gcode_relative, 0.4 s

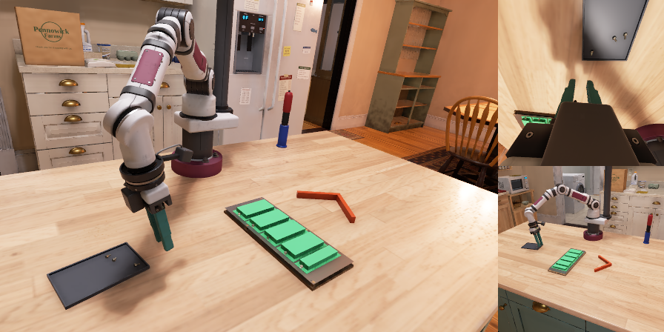R 391 -268 56, -3 22 -98, -100 -10 1, 22. Camera 863 -447 431, -73 56 -39, 58 81 9

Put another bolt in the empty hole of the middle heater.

G91 G1 X-10.5 Y-38.1 Z-16.1 A2.1 B-0.4 C0.7 S22.0
